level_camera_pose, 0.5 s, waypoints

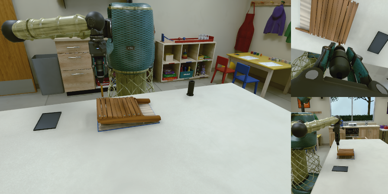R -228 287 868, 0 100 0, -97 0 -25, 35. Base. Camera 517, 1 45 89, 100 -2 0
R443572467500600500403500475035 B500500500

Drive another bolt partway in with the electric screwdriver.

R449569448500600500403500475025
